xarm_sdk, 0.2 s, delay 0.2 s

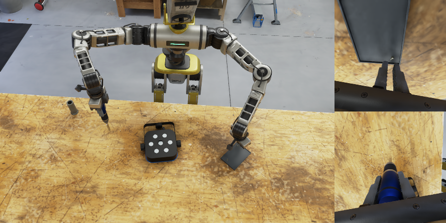R 479 -340 289, 0 0 -100, -100 1 0, 34. L 463 373 27, -19 25 -95, -81 -59 0, 12. Base. Camera 1161 20 1245, -59 -4 -81, -7 100 0
right.set_servo_cartesian([479.2, -340.2, 288.9, -180.0, 0.0, -90.3])
right.set_gripper_position(261)
left.set_servo_cartesian([463.0, 373.2, 27.2, 179.9, 18.2, -54.0])
left.set_gripper_position(96)
base.move(0.0, 0.0, 0.0)

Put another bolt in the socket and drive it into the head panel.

right.set_servo_cartesian([478.9, -340.0, 290.3, -180.0, -0.1, -90.3])
right.set_gripper_position(185)
left.set_servo_cartesian([463.2, 371.9, 24.7, 179.9, 18.1, -54.0])
